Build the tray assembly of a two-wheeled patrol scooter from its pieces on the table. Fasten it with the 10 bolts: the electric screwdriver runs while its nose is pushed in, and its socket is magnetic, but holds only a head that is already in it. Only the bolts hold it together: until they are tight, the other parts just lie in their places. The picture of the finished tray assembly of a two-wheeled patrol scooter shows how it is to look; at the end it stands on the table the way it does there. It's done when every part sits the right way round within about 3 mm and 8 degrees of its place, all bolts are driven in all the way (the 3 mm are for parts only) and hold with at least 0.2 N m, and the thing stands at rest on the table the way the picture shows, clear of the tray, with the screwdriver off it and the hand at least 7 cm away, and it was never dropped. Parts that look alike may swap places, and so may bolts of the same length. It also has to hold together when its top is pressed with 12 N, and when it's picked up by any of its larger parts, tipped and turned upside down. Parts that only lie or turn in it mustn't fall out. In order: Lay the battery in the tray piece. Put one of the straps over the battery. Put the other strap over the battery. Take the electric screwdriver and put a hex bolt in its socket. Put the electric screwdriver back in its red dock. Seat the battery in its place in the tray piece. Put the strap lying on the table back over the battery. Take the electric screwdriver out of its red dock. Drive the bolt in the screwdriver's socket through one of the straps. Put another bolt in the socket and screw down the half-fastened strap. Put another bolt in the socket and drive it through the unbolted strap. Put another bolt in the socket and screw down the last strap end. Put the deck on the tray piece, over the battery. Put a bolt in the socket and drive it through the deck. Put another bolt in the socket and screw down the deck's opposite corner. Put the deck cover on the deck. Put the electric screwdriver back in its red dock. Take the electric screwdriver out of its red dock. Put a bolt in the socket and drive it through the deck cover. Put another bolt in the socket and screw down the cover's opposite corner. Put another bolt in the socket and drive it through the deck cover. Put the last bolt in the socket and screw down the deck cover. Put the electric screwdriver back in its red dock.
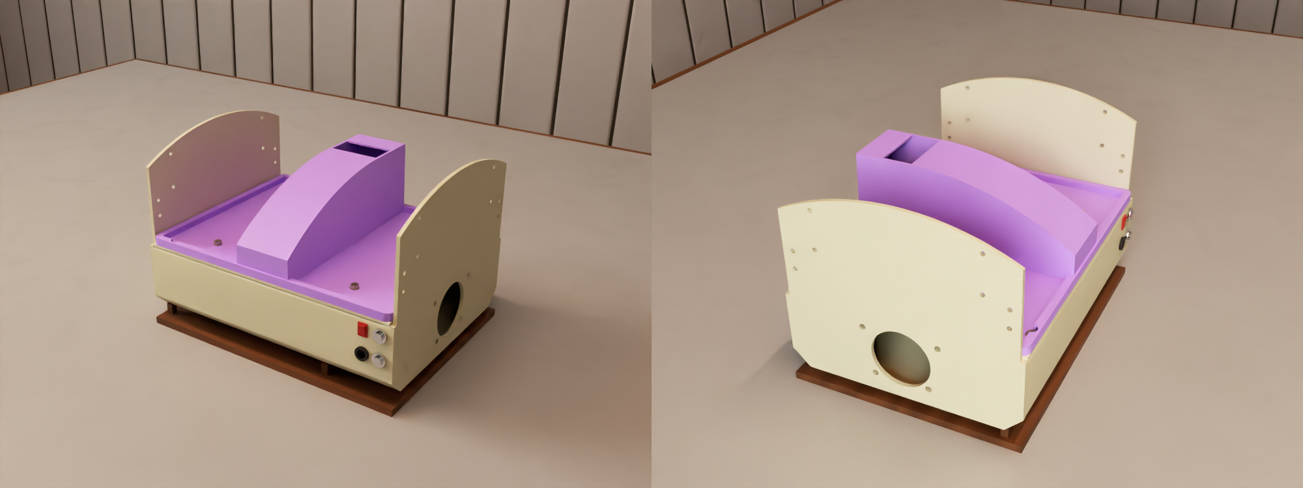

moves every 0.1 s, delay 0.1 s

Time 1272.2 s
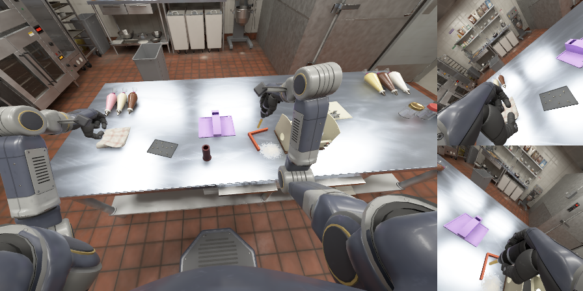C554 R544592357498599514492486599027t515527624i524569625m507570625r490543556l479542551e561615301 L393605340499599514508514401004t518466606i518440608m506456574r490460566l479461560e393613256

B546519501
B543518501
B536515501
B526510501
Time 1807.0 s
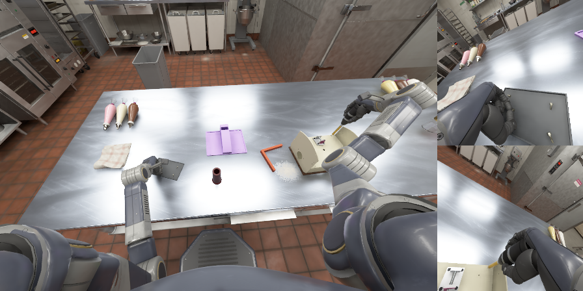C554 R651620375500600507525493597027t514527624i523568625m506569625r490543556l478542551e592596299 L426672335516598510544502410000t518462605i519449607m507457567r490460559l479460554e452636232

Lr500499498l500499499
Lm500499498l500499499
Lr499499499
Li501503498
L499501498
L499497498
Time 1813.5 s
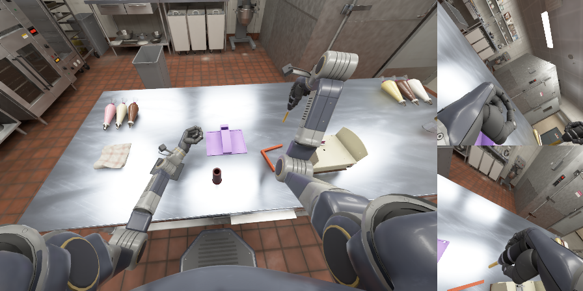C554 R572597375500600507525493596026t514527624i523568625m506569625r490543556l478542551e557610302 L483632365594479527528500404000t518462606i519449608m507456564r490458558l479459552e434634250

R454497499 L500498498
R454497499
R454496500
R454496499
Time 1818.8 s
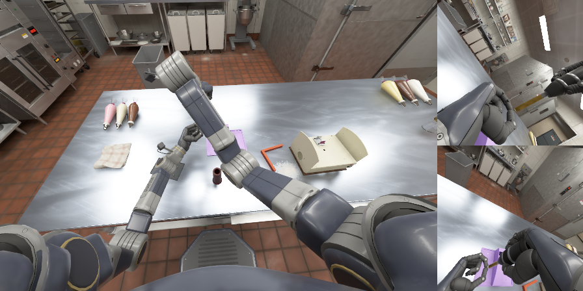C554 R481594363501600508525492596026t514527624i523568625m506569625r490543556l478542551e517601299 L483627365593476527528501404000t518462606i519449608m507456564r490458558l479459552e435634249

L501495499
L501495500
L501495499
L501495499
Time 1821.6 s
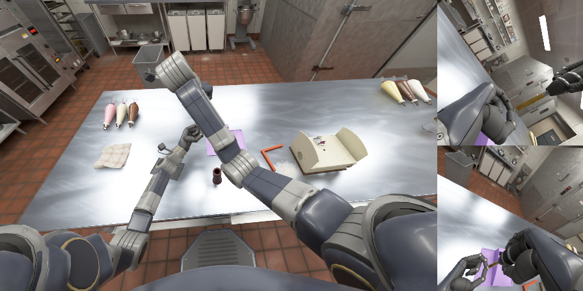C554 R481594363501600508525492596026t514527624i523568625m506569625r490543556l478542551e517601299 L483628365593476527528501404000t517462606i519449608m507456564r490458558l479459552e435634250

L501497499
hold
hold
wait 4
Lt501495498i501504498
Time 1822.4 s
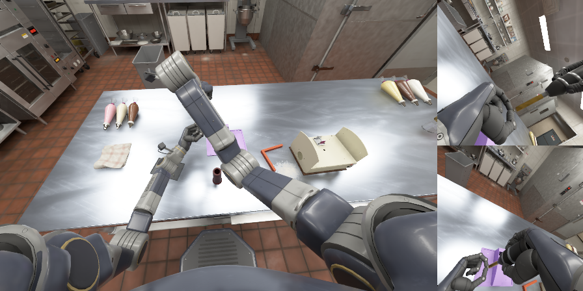C554 R481594363501600508525492596026t514527624i523568625m506569625r490543556l478542551e517601299 L483628365593476527528501404000t517462606i519449608m507456564r490458558l479459552e435634250

Lt501491495i501508495m500500501
Lt502487492i503511492m499500500
Li501511492m500500499r500499499l500499499
Lt502487492i501513490
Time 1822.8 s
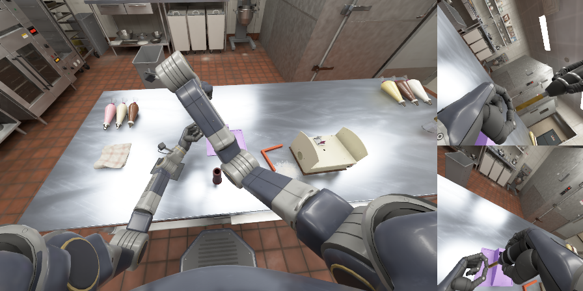C554 R481594363501600508525492596026t514527624i523568625m506569625r490543556l478542551e517601299 L483628365593476527528501404000t517460605i520450608m506456565r490458558l479459552e435634250

Lt502488493i502511492m500499499r500499499
Lm500499499r500499499l500500499
hold
Ri498485496 Li502511492
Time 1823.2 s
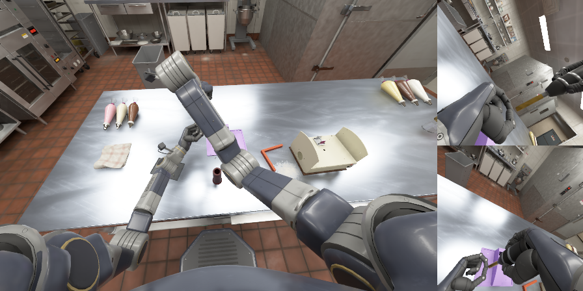C554 R481594363501600508525492596026t514527624i523568625m506569625r490543556l478542551e517601299 L483628365593476527528501404000t517459605i520451607m507455563r490457556l478458551e435634250

Lt502488493
hold
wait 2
L500500499t502489494i502510493e496498503
L500502499t502492496i502507495
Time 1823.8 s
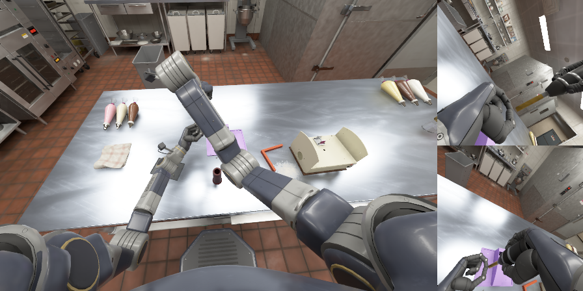C554 R481594363501600508525492596026t514527624i523568625m506569625r490543556l478542551e517601299 L483628365593476527528501404000t517459605i520451607m507455563r490457556l478458551e434634250

L500503499t501494497i501506496
L501504499t501495498i501504497
L501505499t501496499i501503498
L501503499t501497499i500503498
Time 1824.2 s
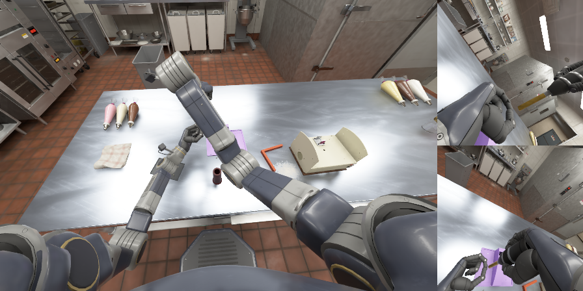C554 R481594363501600508525492596026t514527624i523568625m506569625r490543556l478542551e517601299 L483630365593476527528501404000t517459605i520450607m507455563r490457556l478458551e435634250

Lt501498499i500503498l501500501
L500499499i500502498m500501501r500501501
Lt501498500m500501502l501501502
Lt501499500i501502499m500501503r500501502
hold
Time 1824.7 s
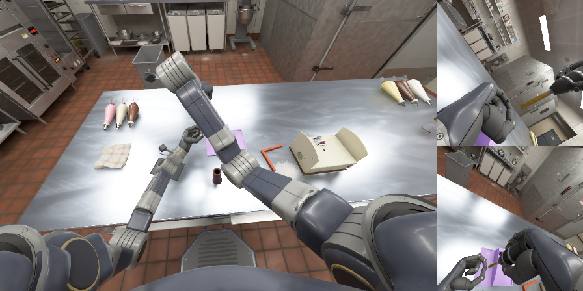C554 R481594363501600508525492596026t514527624i523568625m506569625r490543556l478542551e517601299 L483631365593476527528501404000t517459605i519449608m507456564r490458557l479459552e435634250

Li500502499m500500502r500501502l500500501
Ll500500501
hold
Lm500500501l501501501
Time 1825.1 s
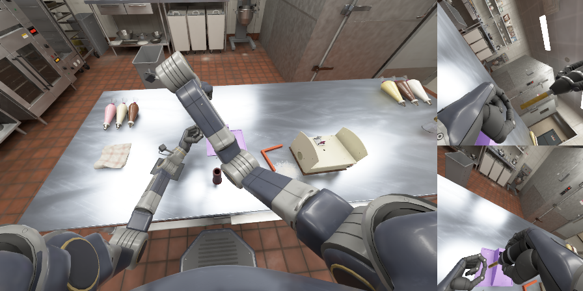C554 R481594363501600508525492596026t514527624i523568625m506569625r490543556l478542551e517601299 L483631365593476527528501404000t517459605i519449608m507456567r490459560l479460554e435634250

hold
hold
hold
Lr500500501
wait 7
Lm500500501
hold
hold
R508498502501498500500 L496501499498501506500
R517497506501495500500 L491504500496502514500
R528495510501493500500 L485506500494503523500
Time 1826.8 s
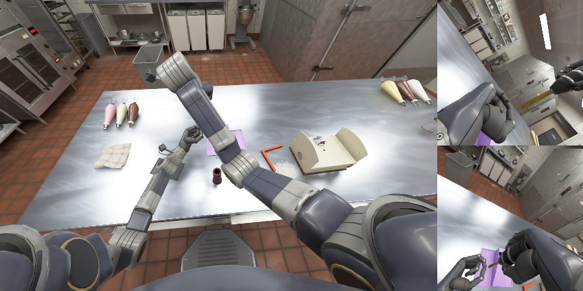C554 R483594364501600509523491597026t514527624i523568625m506569625r490543556l478542551e520602299 L482632365595483526527501404000t517459605i519449608m507456568r490459561l479460554e432633250

R536494513502491499500 L481509499493503530500e460488504
R538492513502489499500 L479511500493503533500t501500500i500501499m499500501r500500501l500500501
R537491513502489500500 L479511501492504534500t500502500i500497499m499500502r500500502l500500502
R538490514502489500500t503529489 L480511501493504534500t500503501i499494500r500499503l500502503
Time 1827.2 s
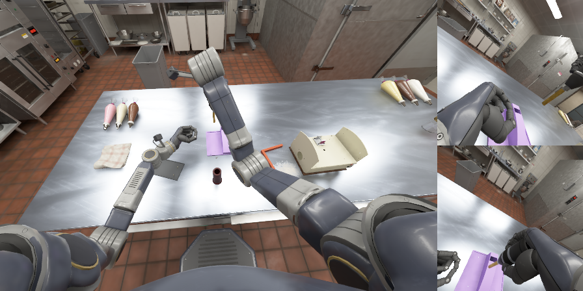C554 R498592370501599511508489599026t514527624i523568625m506569625r490543556l478542551e529605302 L473638365593529521522501402000t518460605i519449608m506456569r490459561l479460555e411625254

R538491513502489500500 L481511500494503534500t500502501i499496500m500500502r500500503
R532493510502491500500 L482512500494503534500t500505501i499493501m500500502l500500502
R525495507501493500500 L483513502494503534500m500500502l500500501
R514496503 L483513502495504534500m500500502r500501501l500499501e491473530
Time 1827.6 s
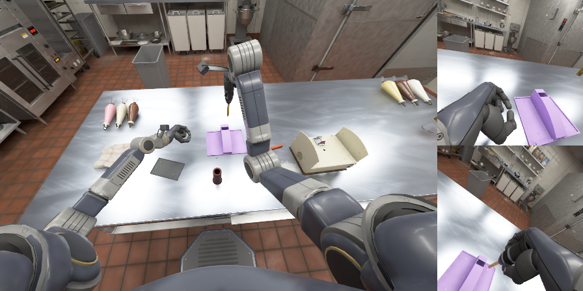C554 R513589376499599514493486599026t513527624i523568625m506569625r490543556l478542551e537605304 L464646365567574511516501401000t517464606i518442608m506456571r490459564l479462558e399611264

R505497500 L483512501496504534500m500500502l500500501
L485510501497502529500m500500502r500501501
Rt504529489 L489508501498502523500
L494505500499501514500r500500501e501490514
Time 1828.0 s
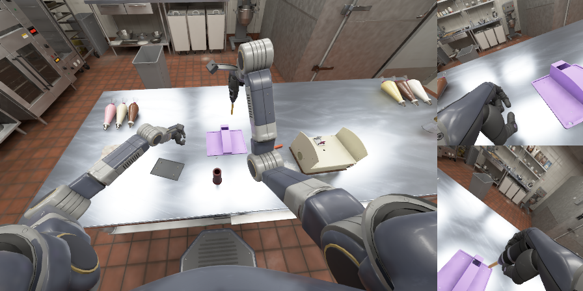C554 R515589377499599514491486599026t513527624i523568625m506569625r490543556l478542551e538605304 L455652366527596504511501401003t517466607i518439608m506456574r490460565l478461559e398603274

hold
hold
hold
hold
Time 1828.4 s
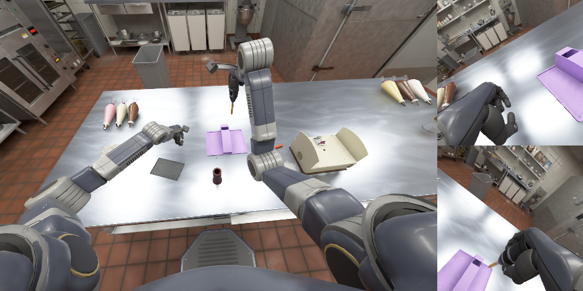C554 R515588376499599514491486599026t514527624i523568625m506569625r490543556l478542551e537605305 L453653366519598503510501400003t517466607i518439608m506456574r490460566l478461559e398601275

Ri498485495
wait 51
Rt505529489 L499499498500501500500
L493502494500506500500
L485506490501512500500
Rt503529489 L475508485501519500500
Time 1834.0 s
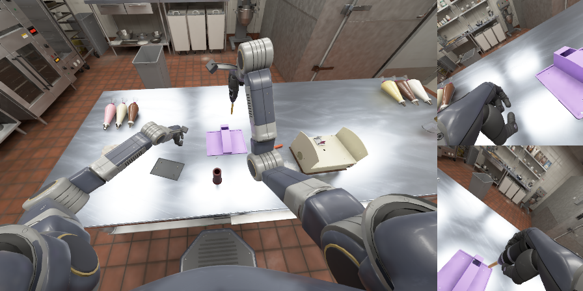C554 R515589376499599514491486599026t515527624i523568625m506569625r490543556l478542551e537605305 L451654365519598502503501400003t517466607i518439608m506456574r490460566l478461559e394601272

L469510481501524500500
L466510479501525500500e481485481
L466510479501524500500
L466510480501525500500
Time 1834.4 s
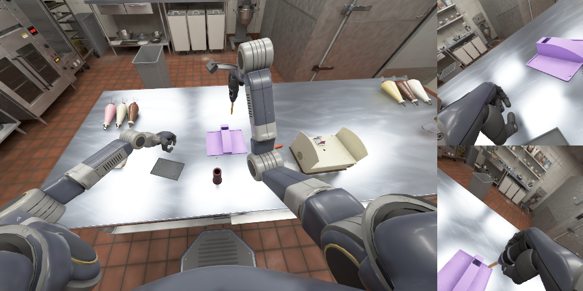C554 R515589377499599514491486599026t514527624i523568625m506569625r490543556l478542551e538605305 L437659357519598497469503405003t517466607i518439608m506456574r490460566l478461559e387596262

L467511480501526500500
L470509482501524500500
L476507486501520499500e502502504
L486504492501513499500
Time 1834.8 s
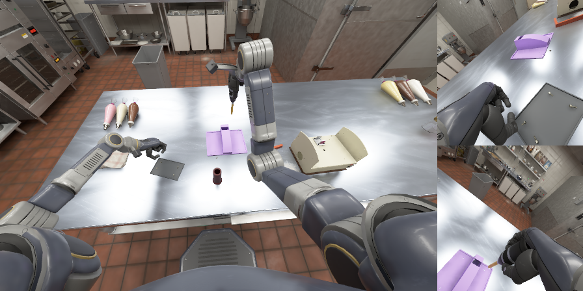C554 R515589377499599514491486599026t514527624i523568625m506569625r490543556l478542551e538605305 L423664349517598492437505422003t517466607i518439608m506456574r490460566l478461559e387600259

L495500497
L500499498
hold
hold
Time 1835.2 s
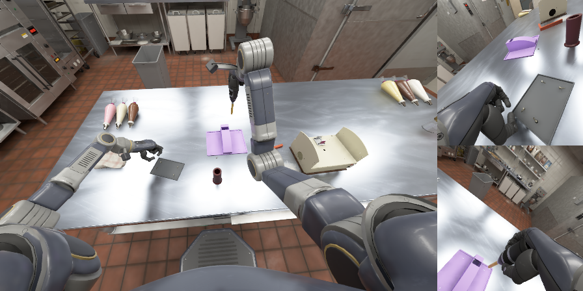C554 R515588377499599514491486599026t514527624i523568625m506569625r490543556l478542551e537605305 L420664347518598492431506428003t517466607i518439608m506456574r490460566l478461559e387599259

hold
hold
Rt503529489
hold
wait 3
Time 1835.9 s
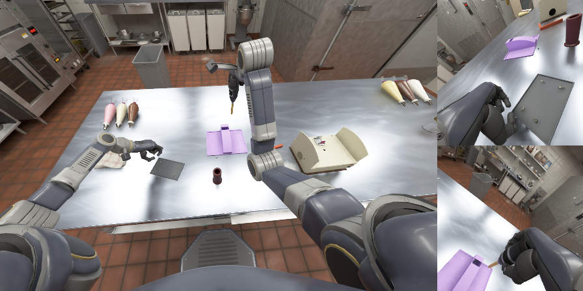C554 R515588377499599514491486599026t514527624i523568625m506569625r490543556l478542551e538605305 L420664347517598492431506427003t517466607i518439608m506456574r490460566l478461559e387599259

hold
hold
Rt503529489
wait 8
L502501498500497501500
L505504495499492501500
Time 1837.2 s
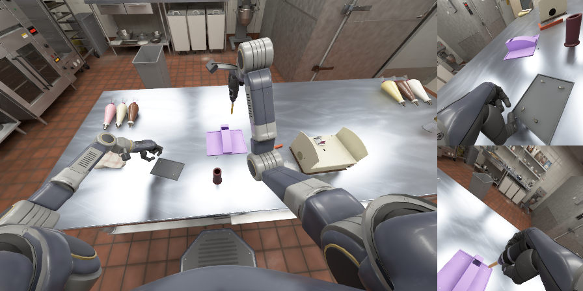C554 R515588377499599514491486599026t514527624i523568625m506569625r490543556l478542551e538605305 L420664347517598492432506427003t517466607i518439608m506456574r490460566l478461559e387599259

L507507492499487500500
L508510491500484500500
L509511492500485500500
L506510495500491500500
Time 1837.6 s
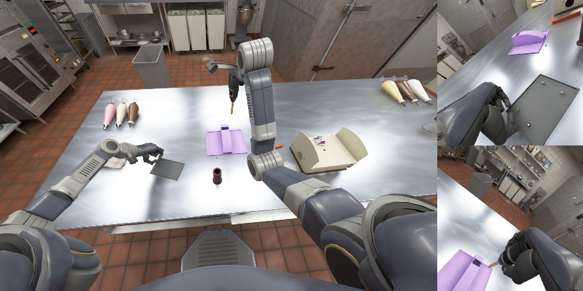C554 R515588377499599514491486599026t514527624i523568625m506569625r490543556l478542551e538605305 L423669344518598494448504415003t517466607i518439608m506456574r490460566l478461559e387602251

L503509498
L501507499
L501503499e500499503
L501503498
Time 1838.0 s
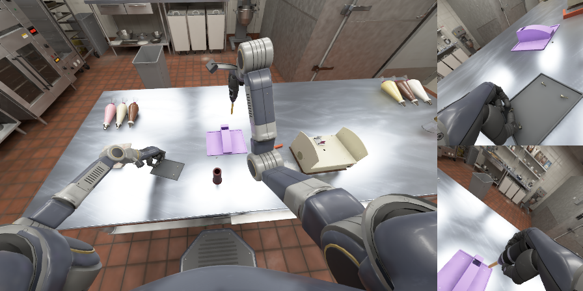C554 R515588377499599514491486599026t514527624i523568625m506569625r490543556l478542551e537605305 L424672344519598495453505412003t517466606i518440607m506456574r490460566l478461559e388604251

hold
hold
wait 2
Rm501485494
Lt500496500i500504501
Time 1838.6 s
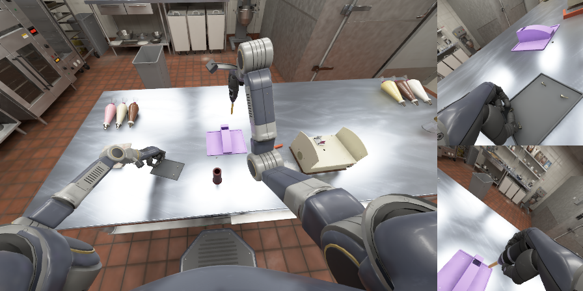C554 R515588377499599514491486599026t514527624i523568625m506569625r490543556l478542551e537605305 L424672344519598496453505412003t517466606i518440607m506456574r490460566l478461559e387603251

Rm500485494
Li500504500
Lt500498500i501505500
hold
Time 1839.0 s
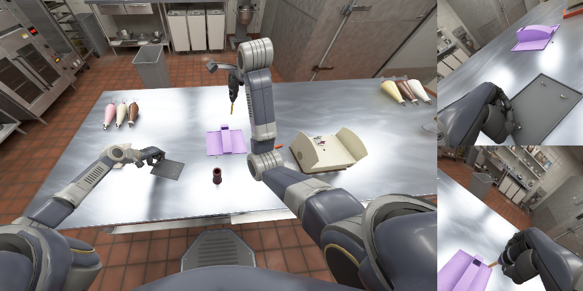C554 R515588377499599514491486599026t514527624i523568625m507569625r490543556l478542551e537605305 L424672344519598495453505412000t518462606i519445608m506456574r490460566l478461559e387603251

Lt500499500i501504500
Lt500497500i499500500
Lt500496500i499499500
L500500497t500496500
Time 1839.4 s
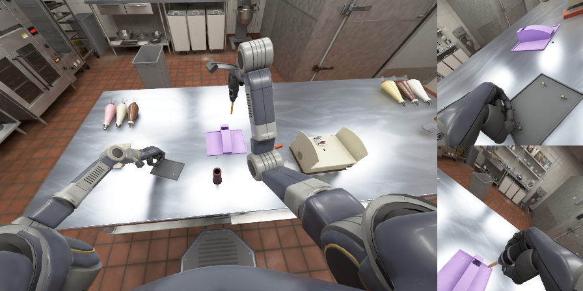C554 R515588377499599514491486599026t514527624i523568625m507569625r490543556l478542551e537605305 L424672344519598496453505412000t518459606i519446608m506456574r490460566l478461559e387603251

L499500498t500500499i500502499r500500499
L500503499t500499498i501505498m500500497r500500497l501499498
hold
Lm500500497r500500497l501499497
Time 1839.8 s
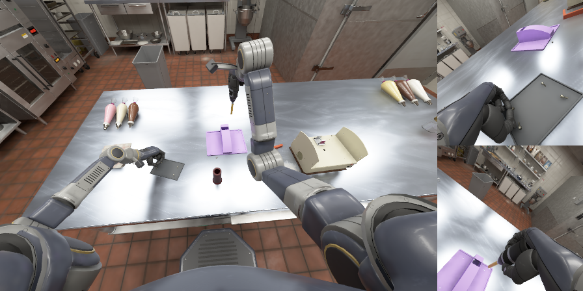C554 R515588377499599514491486599026t514527624i523568625m507569625r490543556l478542551e537605305 L424672344519598496453505412000t517460606i519446607m506456572r490460564l479461558e388604251

Rt504529489 Lm500500497r500500497
Lm500500497r500500497l500500498
Lt501497498m500500497r500500497l500500498
Lm500500497r500500497l500500498
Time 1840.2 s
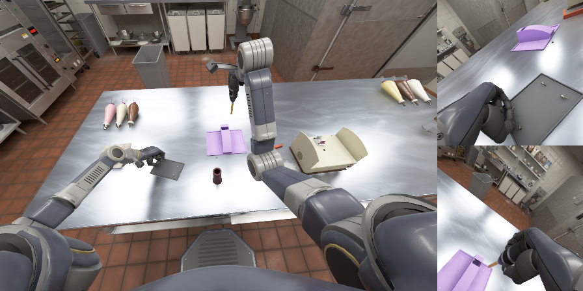C554 R515588377499599514491486599026t514527624i523568625m507569625r490543556l478542551e537605305 L424672344519598496453505412000t518460606i519447607m506456568r490460561l479460555e388604251

Lm500500497r500499498l500499498
Lm500500497r500499498
Ll500499499
Lr500499499
L500501498
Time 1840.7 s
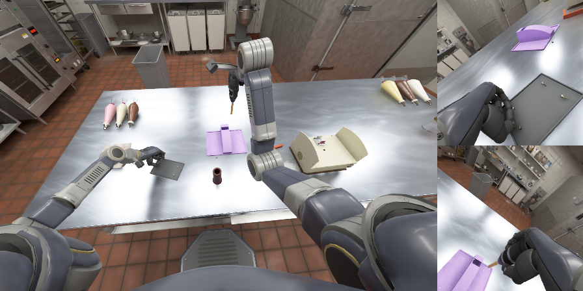C554 R515588377499599514491486599026t514527624i523568625m507569625r490543556l478542551e537605305 L424672344519598496453505412000t518460606i519447607m506456565r490459558l479459553e388604251

L500497498
L500493498
L500489499
R502498498 L500489500
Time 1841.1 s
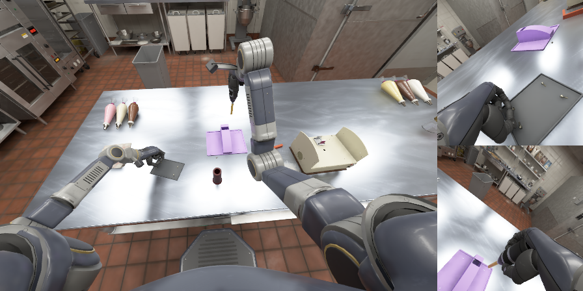C554 R515588377499599514491486599026t514527624i523568625m507569625r490543556l478542551e538605305 L424670344519598495452505412000t518460606i519447607m506456564r490458558l479459552e387602250

hold
Rt505529489
R501499499500499500500 Lt500497499
L501499499
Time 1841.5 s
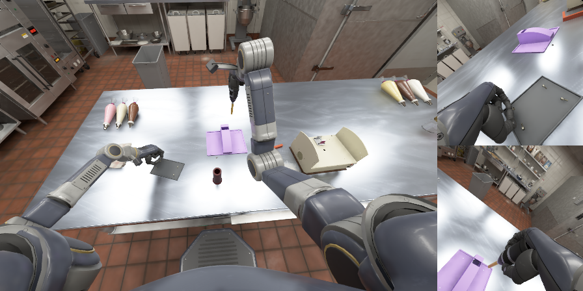C554 R515588377499599514491486599026t514527624i523568625m507569625r490543556l478542551e538605305 L424668344519598495452504412000t518460606i519447607m506456564r490458558l479459552e386602251

hold
Rt503529489
hold
hold
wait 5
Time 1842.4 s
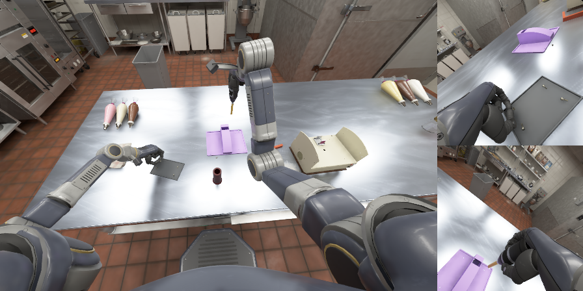C554 R515588377499599514491486599026t515527624i523568625m507569625r490543556l478542551e538605305 L424668344519598495452504412000t518460606i519447608m506456564r490458558l479459552e386602251

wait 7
R496499497500501500500 L504495501498498497500
R487501493500502500500 L509488504495494490500
R477503489499503500500t503529489 L514481508491490482500
R468505486498505501500 L518476509488486475500e505501512
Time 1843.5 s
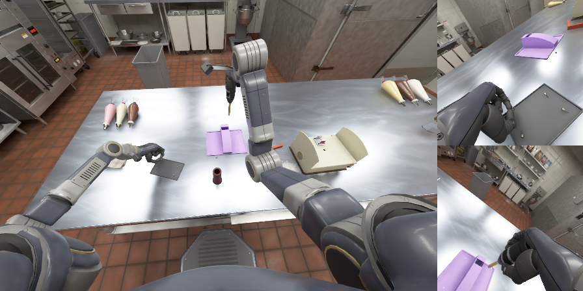C554 R509590374499599513493487599026t515527624i523568625m507569625r490543556l478542551e535605304 L428663346534593489461504408000t518460606i519447608m506456564r490458558l479459552e387602253

R464506485498506501500 L522473510488484471500
R465506484498505501500 L524473510490484469500
R466505484497505501500 L528475511492485468500
R464503485497506501500 L531478513494485468500e518523499
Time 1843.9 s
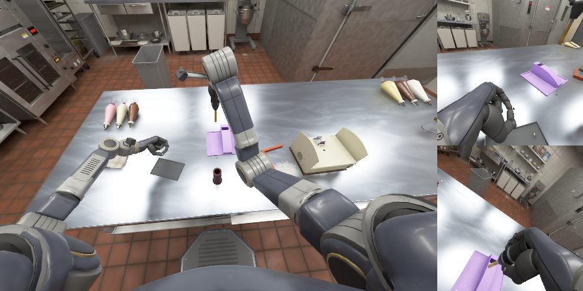C554 R493593368499600509502491600026t515527624i523568625m507569625r490543556l478542551e527605301 L440651352575565490485501401000t518460606i519447608m506456564r490458558l479459552e392608254

R467502486498505501500 L536482513497486470500
R474501488499503501500t503529489 L541485512499487472500
R485500492499502500500 L545487510500488474500i501504498
R495499496500501500500 L547488510502488475500e539528495
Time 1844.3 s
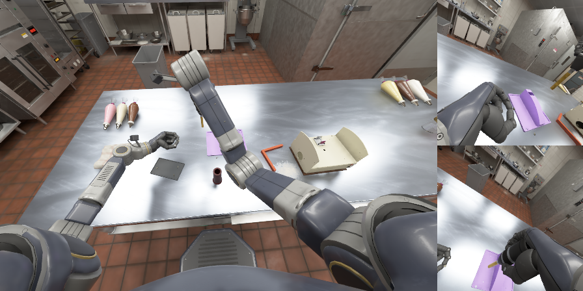C554 R481594363499600506508494599026t514527624i523568625m507569625r490543556l478542551e520602299 L459642358596526505506500400000t518460606i519447608m506456564r490458558l479459552e405621252

L545488511503488476500
L542488511504489477500
L538489509504490479500
L533489507504491483500
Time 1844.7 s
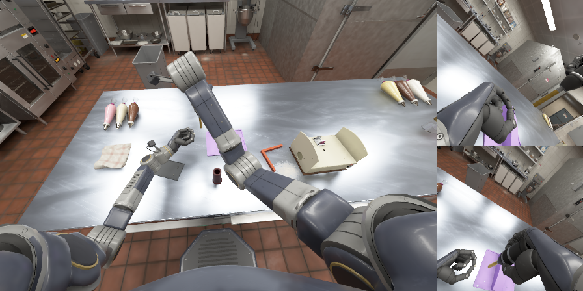C554 R480595363498600507508493599026t514527624i523568625m507569625r490543556l478542551e519603299 L477636364597490522522500402000t518460606i520447608m506456564r490458558l479459552e424631251

L522488504503493489500
L510488500502497495500e515505498
L502490499501499498500
L500495499
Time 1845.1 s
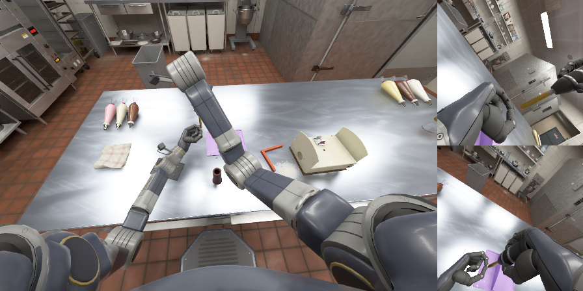C554 R480594363498600507508493599026t514527624i523568625m507569625r490543556l478542551e519603299 L482631366594479527528500404000t518460606i520447608m506456564r490458558l479459552e431633251

hold
hold
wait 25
L500498497t501498499
L499497494
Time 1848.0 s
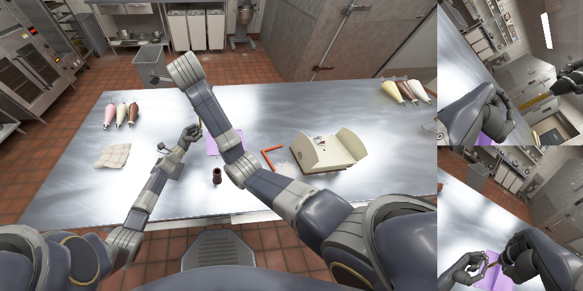C554 R480594363498600507508493599026t514527624i523568625m507569625r490543556l478542551e519603299 L482630366594479527528500404000t518460606i520447608m506456564r490458558l479459552e431633250

L499497493
L500496495
hold
hold
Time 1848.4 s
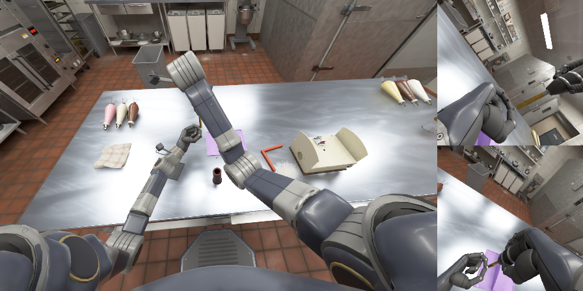C554 R480594363498600507508493599026t514527624i523568625m507569625r490543556l478542551e519603299 L481629364594479527528500404000t518460606i520448608m506456564r490458558l479459552e432634248

hold
Rm499485494 L501500499501500501500
hold
L500498499500500500500
L500499499
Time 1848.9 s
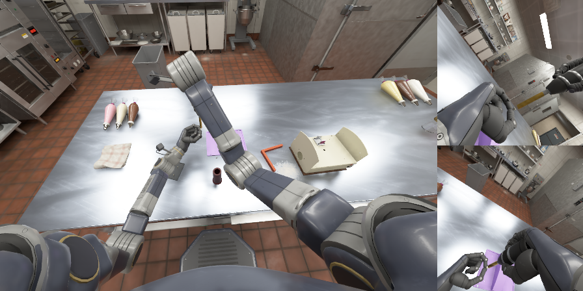C554 R480594363498600507508493599026t514527624i523568625m507569625r490543556l478542551e519603299 L482629364594479527528501404000t518460606i520448608m506456564r490458558l479459552e432634248

hold
hold
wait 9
L501498499
L502497499
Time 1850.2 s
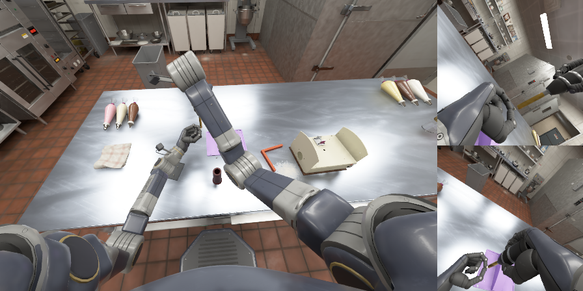C554 R480594363498600507508493599026t514527624i523568625m507569625r490543556l478542551e519603299 L481629364594479527528501404000t518460606i520448608m506456564r490458558l479459552e432634248

L502496499
L502495498
L501494498
L501494498
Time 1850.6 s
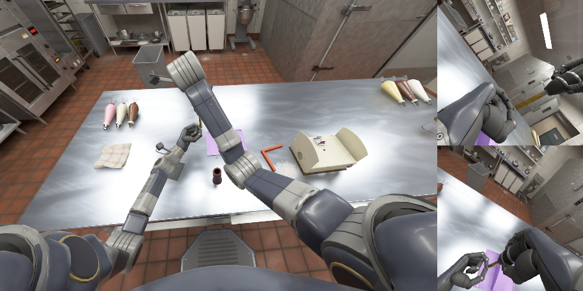C554 R480594363498600507508493599026t514527624i523568625m507569625r490543556l478542551e519603299 L482628364594479527528501404000t518460606i520448608m506456564r490458558l479459552e432634248

L501494498
L501494499
L502494499i500503497
L502495499
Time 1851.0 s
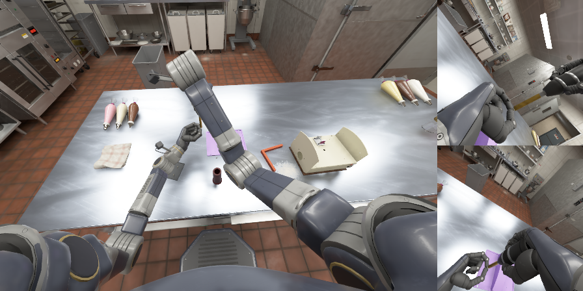C554 R480594363498600507508493599026t514527624i523568625m507569625r490543556l478542551e519602299 L482626364594479528528501404000t518460606i519447608m506456564r490458558l479459552e432634248

L502496499
L501497499
L501500499
L501504499
